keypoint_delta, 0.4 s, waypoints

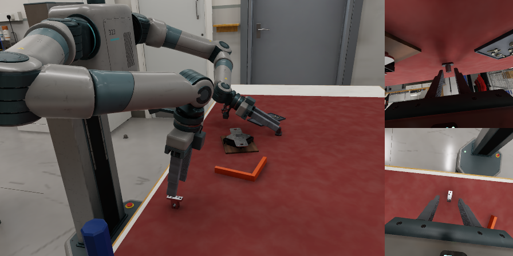R -63 408 630, -22 97 7, 32 0 95, 60. L 312 452 1084, 81 50 -29, 34 0 94, 34. Base. Camera 488, -2 38 93, 100 6 0

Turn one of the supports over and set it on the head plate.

R500500500501500500499500500 L503446495489517502478533508 B500500500
